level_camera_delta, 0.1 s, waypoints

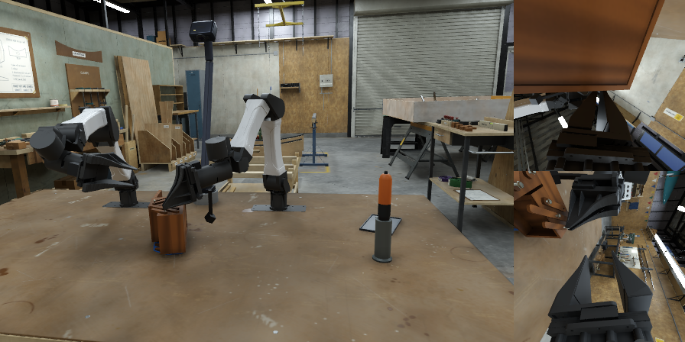R -328 199 899, 95 25 -19, 27 -96 8, 40. L -247 285 916, -85 17 -50, 51 0 -86, 6. Camera 419, -1 21 98, 100 3 0

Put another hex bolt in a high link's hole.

R500500500501500501500 L500501500500500500494
